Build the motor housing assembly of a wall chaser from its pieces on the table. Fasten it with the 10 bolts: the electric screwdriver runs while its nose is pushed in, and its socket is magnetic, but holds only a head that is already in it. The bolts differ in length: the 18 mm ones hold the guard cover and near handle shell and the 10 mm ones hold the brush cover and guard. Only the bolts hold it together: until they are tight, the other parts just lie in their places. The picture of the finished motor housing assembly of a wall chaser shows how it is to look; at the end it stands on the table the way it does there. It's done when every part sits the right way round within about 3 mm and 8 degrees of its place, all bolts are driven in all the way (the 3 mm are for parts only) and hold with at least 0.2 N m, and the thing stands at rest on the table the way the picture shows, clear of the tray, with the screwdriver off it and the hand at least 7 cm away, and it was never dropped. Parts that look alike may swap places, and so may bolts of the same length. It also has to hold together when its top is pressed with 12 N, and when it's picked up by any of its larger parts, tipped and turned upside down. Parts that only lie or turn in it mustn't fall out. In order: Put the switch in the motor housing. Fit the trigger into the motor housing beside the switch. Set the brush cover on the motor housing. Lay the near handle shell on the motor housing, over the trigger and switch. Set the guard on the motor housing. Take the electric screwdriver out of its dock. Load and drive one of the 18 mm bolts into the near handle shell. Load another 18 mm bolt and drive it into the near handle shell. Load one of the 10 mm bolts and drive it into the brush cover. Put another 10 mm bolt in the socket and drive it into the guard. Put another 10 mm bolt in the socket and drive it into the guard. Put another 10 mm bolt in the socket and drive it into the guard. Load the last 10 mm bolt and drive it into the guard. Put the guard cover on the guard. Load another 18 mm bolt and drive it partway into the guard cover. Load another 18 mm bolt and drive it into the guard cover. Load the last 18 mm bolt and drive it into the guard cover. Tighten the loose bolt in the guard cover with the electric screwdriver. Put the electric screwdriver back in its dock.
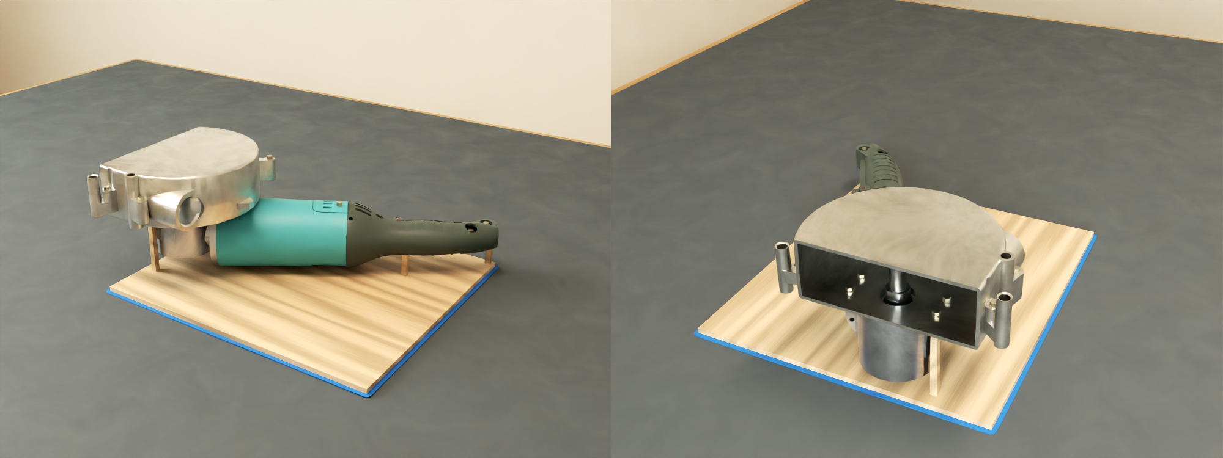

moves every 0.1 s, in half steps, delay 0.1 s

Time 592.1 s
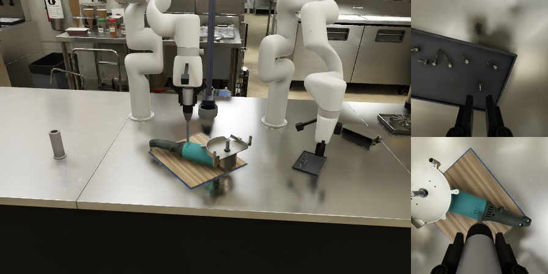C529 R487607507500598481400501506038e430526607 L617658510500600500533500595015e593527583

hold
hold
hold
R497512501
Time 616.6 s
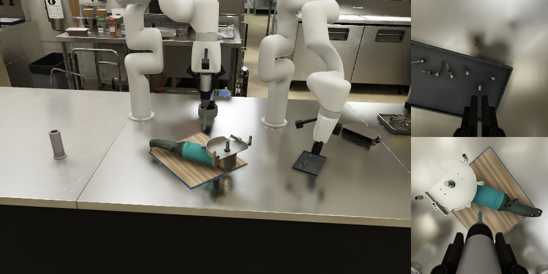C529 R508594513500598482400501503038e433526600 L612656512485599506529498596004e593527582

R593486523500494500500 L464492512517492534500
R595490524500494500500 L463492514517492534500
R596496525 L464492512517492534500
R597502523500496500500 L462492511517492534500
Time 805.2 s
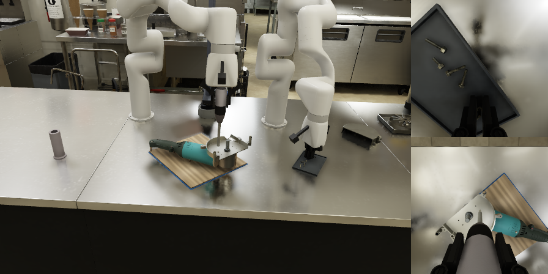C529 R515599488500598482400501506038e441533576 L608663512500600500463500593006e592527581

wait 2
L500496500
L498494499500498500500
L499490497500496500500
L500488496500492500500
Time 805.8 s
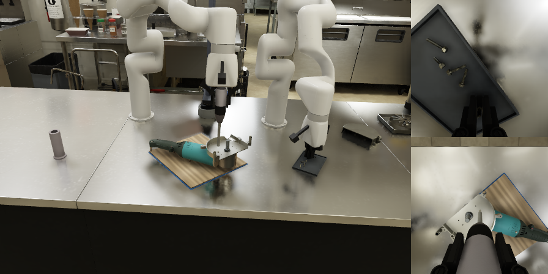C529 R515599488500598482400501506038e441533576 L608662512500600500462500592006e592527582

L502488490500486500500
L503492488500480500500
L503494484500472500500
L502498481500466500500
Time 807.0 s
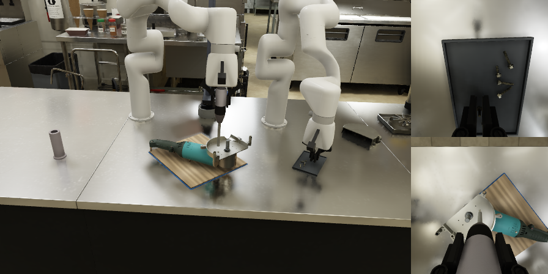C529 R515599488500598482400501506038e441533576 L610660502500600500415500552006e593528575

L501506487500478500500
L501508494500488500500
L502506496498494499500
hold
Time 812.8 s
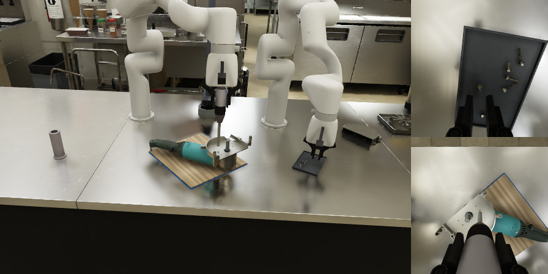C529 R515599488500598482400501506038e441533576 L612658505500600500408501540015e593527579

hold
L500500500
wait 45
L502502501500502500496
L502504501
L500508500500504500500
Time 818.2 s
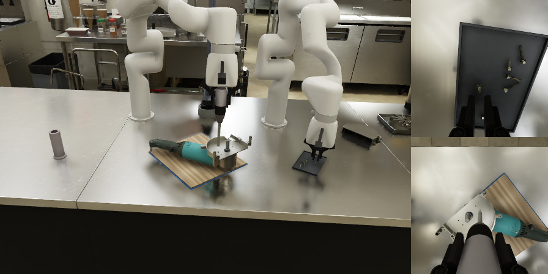C529 R515599488500598482400501506038e441533576 L613660505500600500410500543011e593528577

L500510500
L500508500
L500508500
L500506500
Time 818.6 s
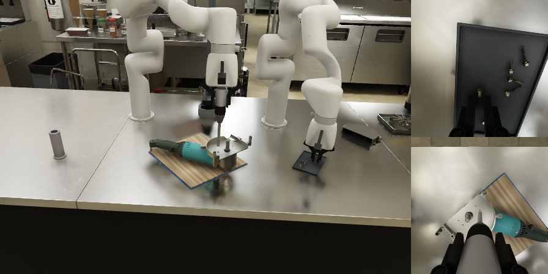C529 R515599488500598482400501506038e441533576 L613662505500600500410500543011e593528575

L500504500
L500504500
L500506500
hold
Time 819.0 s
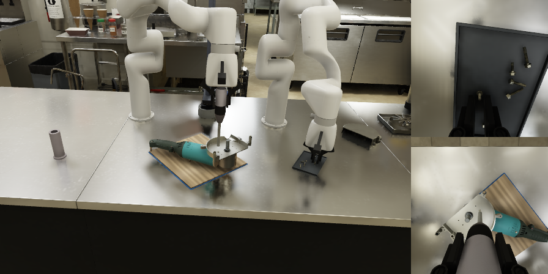C529 R515599488500598482400501506038e441533576 L613663505500600500410500543011e593528574

L500504500
L500500500
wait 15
L499502502500500500489
hold
hold
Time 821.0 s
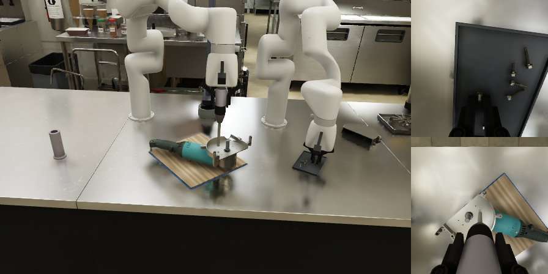C529 R515599488500598482400501506038e441533576 L612663505500600500410500543010e593528574

hold
hold
hold
hold
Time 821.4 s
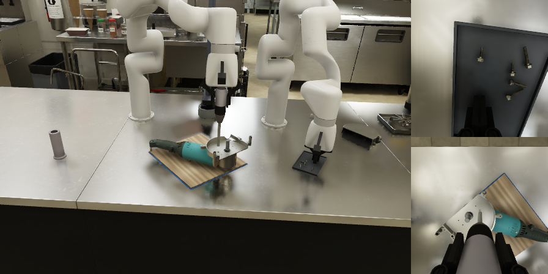C529 R515599488500598482400501506038e441533576 L612663505500600500410500543000e593528574

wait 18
L500500500500500500514
L500500500500500500505
hold
hold
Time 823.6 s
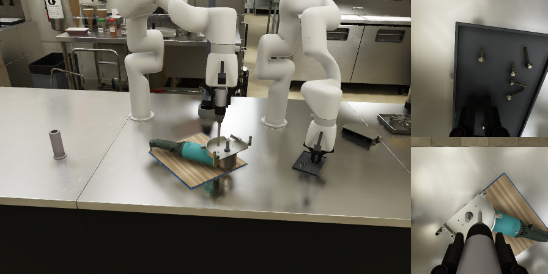C529 R515599488500598482400501506038e441533576 L612663505500600500410500543011e593528574

hold
L502500501
L502496501
L502490501
L500484500
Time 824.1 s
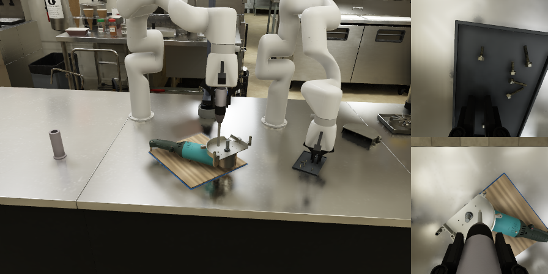C529 R515599488500598482400501506038e441533576 L613662505500600500410500543011e593528575

L500482500
L500482500
L501484498
L498488499
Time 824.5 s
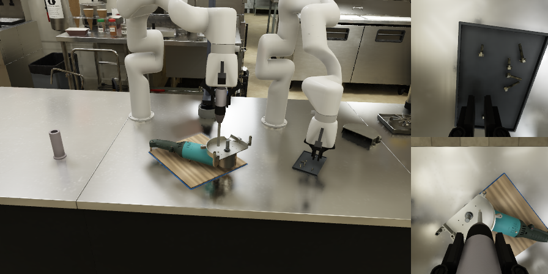C529 R515599488500598482400501506038e441533576 L613659505500600500410500543011e593527578

hold
hold
hold
hold
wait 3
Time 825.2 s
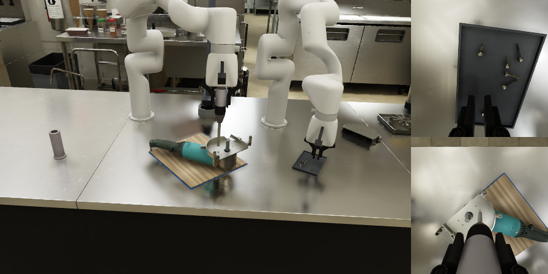C529 R515599488500598482400501506038e441533576 L613658505500600500410500543011e593527579

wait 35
L500498500500496500500
L502496501500492500504
L501494503500486500500
L499492506500478500500
L497492507500470500500
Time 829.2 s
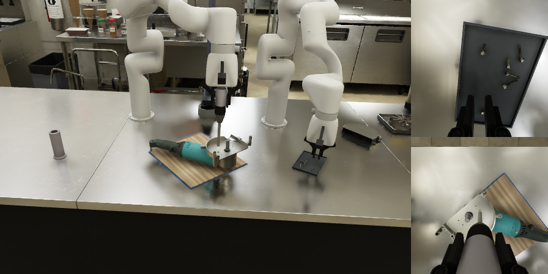C529 R515599488500598482400501506038e441533576 L613657505500600500407500537015e593527581

L499492506500466500500
L499494506500464500500
L498494508500462500500
L498494508500462500500
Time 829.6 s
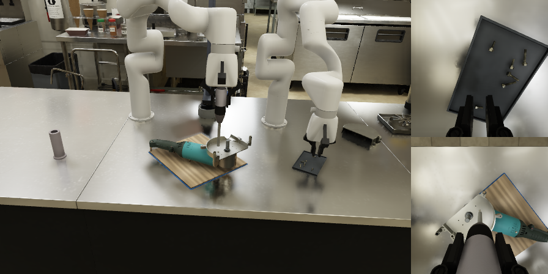C529 R515599488500598482400501506038e441533576 L612656507500600500401500512015e593527583

L498494508500462500500
L498496508500462500500
L498496508500462500500
L499494506500464500500
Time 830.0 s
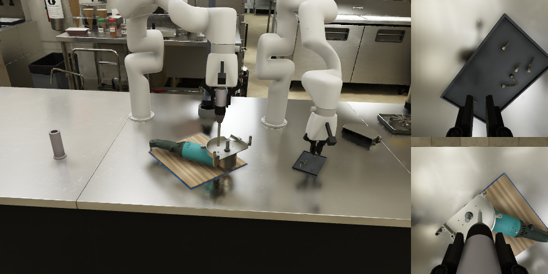C529 R515599488500598482400501506038e441533576 L612655509500600500401500484015e592526586

L498496508500464500500
L498496508500464500500
L500496509500462500500
L498494508500462500500
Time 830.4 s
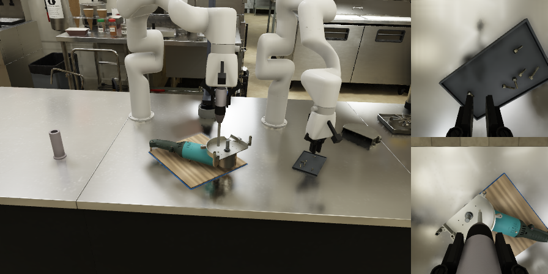C529 R515599488500598482400501506038e441533576 L612654510500600500409500458015e592526588

L498496508500462500500
L499496506500464500500
L500496509500464500500
L498496508500462500500
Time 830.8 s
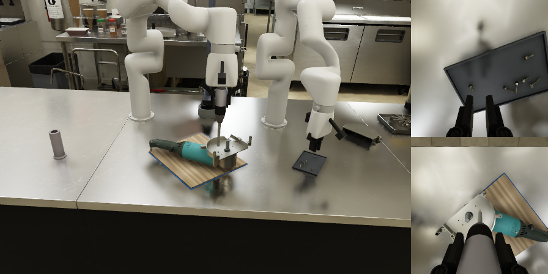C529 R515599488500598482400501506038e441533576 L612653512500600500424500435015e592526591

L498496508500462500500
L498496508500464500500
L498496508500464500500
L497504505500468500500
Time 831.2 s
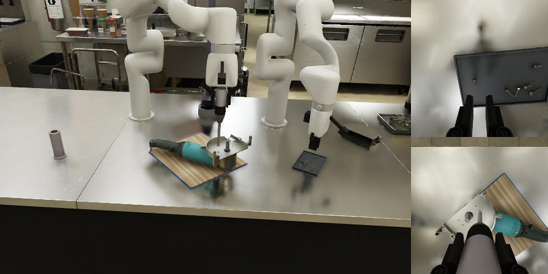C529 R515599488500598482400501506038e441533576 L611652514500600500444500417015e591526593

L497512505500476500500
L500520504500484500500
L501522503500490500500
L499522502
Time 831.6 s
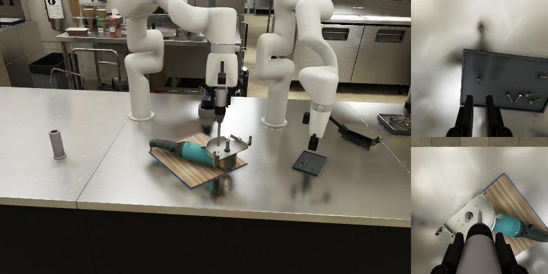C529 R515599488500598482400501506038e441533576 L611654514500600500458500409015e591526590

L499518502
hold
L500504500
hold
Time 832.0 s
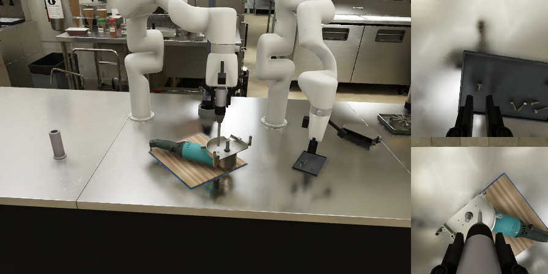C529 R515599488500598482400501506038e441533576 L611658515500600500459500409015e592526588

hold
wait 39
L500502500500502500496
L502504501500506500500
L502506501500508500500
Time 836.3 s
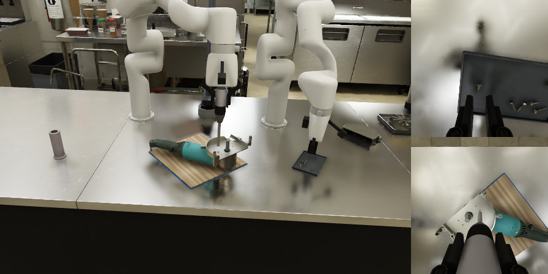C529 R515599488500598482400501506038e441533576 L611658514500600500458500409015e592526587

L502506501500508500506
L501506503500508500500
L501506503500510500500
L500508500500508500500
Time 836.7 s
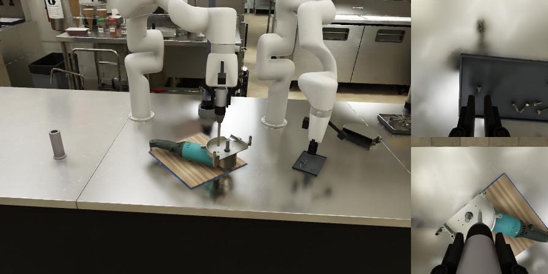C529 R515599488500598482400501506038e441533576 L611659515500600500453500412011e592526586

L501508498500506500500
L500508500
L500508500
L499510502
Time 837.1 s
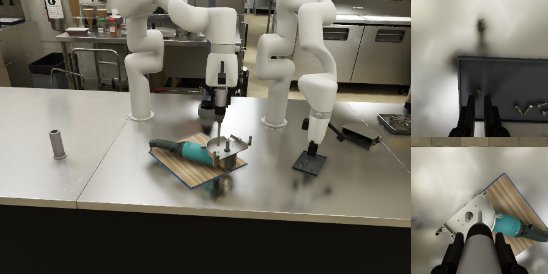C529 R515599488500598482400501506038e441533576 L612661515500600500450500414011e592526584

L500510500
L500508500
L500506500
L500504500
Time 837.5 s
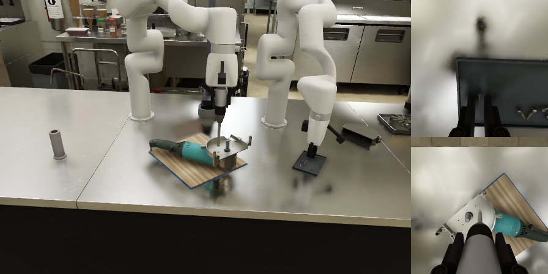C529 R515599488500598482400501506038e441533576 L612663515500600500450500414011e593527582

L500504500
L500504500
L500500500
hold
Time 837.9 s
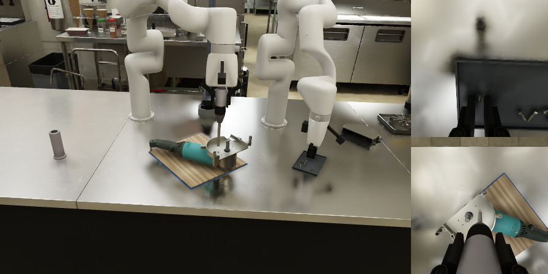C529 R515599488500598482400501506038e441533576 L611663515500600500450500414011e593527582

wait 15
L500502500500502500495
L500502500500502500495
L500502500500500500495
hold
hold
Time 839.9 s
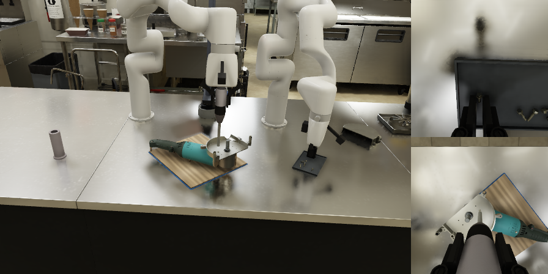C529 R515599488500598482400501506038e441533576 L611663515500600500449500414007e593527582

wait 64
L500502500500500500505
hold
hold
hold
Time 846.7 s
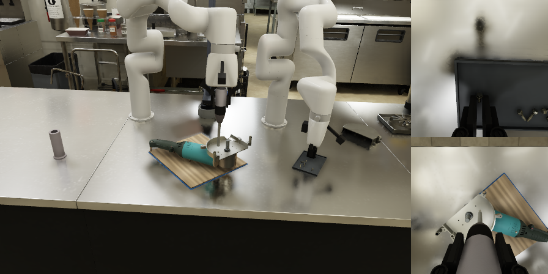C529 R515599488500598482400501506038e441533576 L612663515500600500449500414008e593527582

hold
hold
hold
L499498502
L499494502
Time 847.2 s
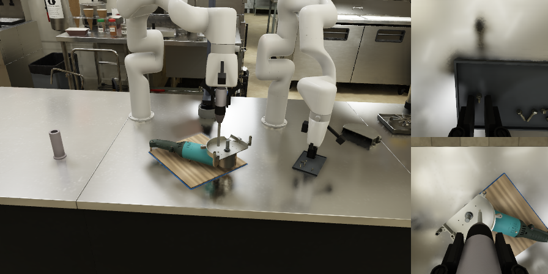C529 R515599488500598482400501506038e441533576 L612663515500600500449500414012e593527582

L500486500
L503482499
L503480499
L500482500
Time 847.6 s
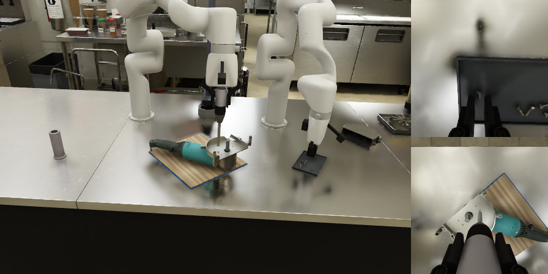C529 R515599488500598482400501506038e441533576 L612660515500600500449500414012e592526586

L498486499
L500492500
hold
hold
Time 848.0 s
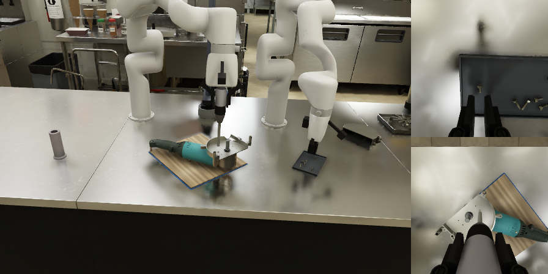C529 R515599488500598482400501506038e441533576 L612658515500600500449500414012e592526588

hold
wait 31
L500500500499500502504
L500498500503500504500
L500498500506500507500
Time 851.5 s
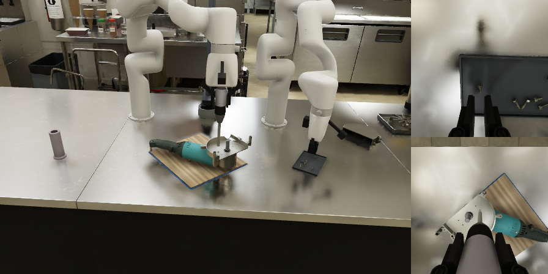C529 R515599488500598482400501506038e441533576 L612658515499600500449499414012e592526588

L499498497505500509500
L500500500505500509500
hold
hold
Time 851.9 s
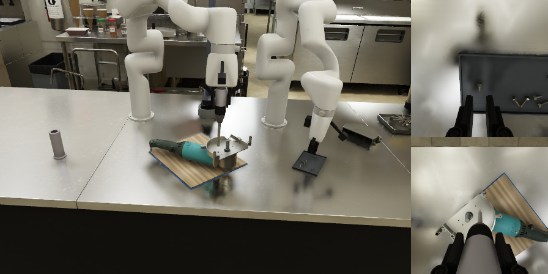C529 R515599488500598482400501506038e441533576 L612657515494600503449500414016e592526586

hold
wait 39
L500502500
L500504500499500497496
L499506502498500495500
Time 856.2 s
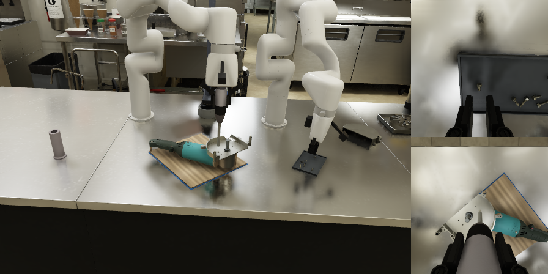C529 R515599488500598482400501506038e441533576 L612658515495600503449500414016e592526586

L497506501496500494500
L498508499496500494506
L499510497495500496500
L499512502497502496500
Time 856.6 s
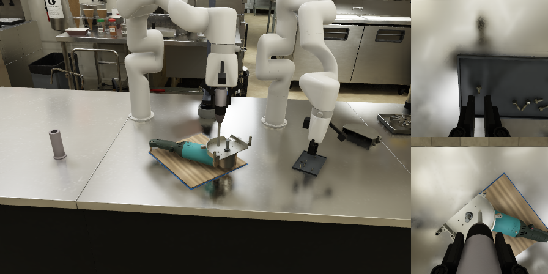C529 R515599488500598482400501506038e441533576 L611659514499600500449500414011e592526585

L499510502
L500508500
L500508500
L500508500
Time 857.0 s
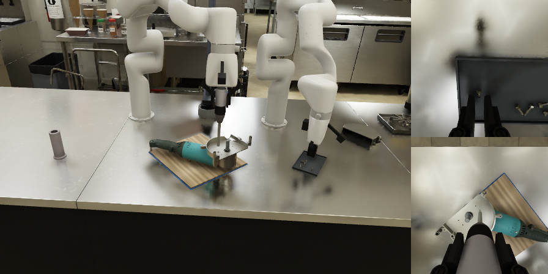C529 R515599488500598482400501506038e441533576 L611661515500600500448500414011e593526584

L500506500
L500504500
L500506500
L500506500
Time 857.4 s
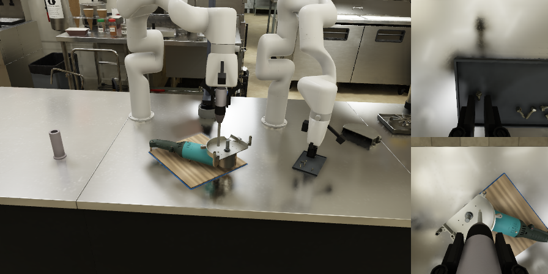C529 R515599488500598482400501506038e441533576 L611663515500600500448500414011e593527582

L500504500
L500504500
L500506500
L500500500
hold
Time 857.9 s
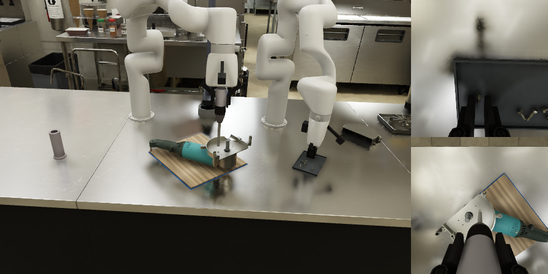C529 R515599488500598482400501506038e441533576 L611663515500600500448500414011e593527582

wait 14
L500502500
L500502500500500500495
L500502500500500500494
L500502500500500500494
L500502500500500500495
